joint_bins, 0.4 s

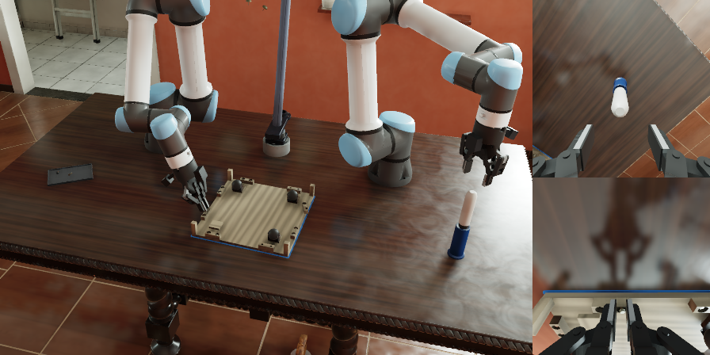R joints 10 11 134 150 69 -76, 440 -131 46, 2 37 -93, -100 6 0, 11. L joints -49 -11 110 99 89 -98, 429 635 284, 2 -2 -100, 75 66 0, 63. Camera 1724 401 1075, -80 -20 -56, -25 97 1

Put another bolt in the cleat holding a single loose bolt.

129 123 127 123 130 130 34 128 128 128 128 128 128 187
